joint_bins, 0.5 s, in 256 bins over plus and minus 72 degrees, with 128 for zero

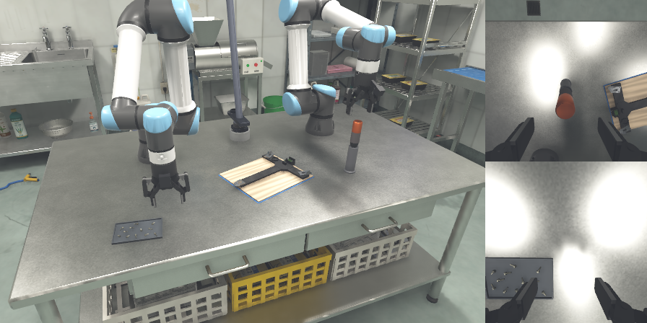R joints -18 9 123 132 89 -11, 538 -434 79, 0 1 -100, 13 99 1, 78. L joints -4 -12 113 102 90 -3, 466 311 261, 0 0 -100, 0 -100 0, 85. Camera 1451 -522 700, -82 31 -48, 35 94 0

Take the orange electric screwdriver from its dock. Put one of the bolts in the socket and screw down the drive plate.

115 137 117 126 128 122 234 128 128 128 128 128 128 255
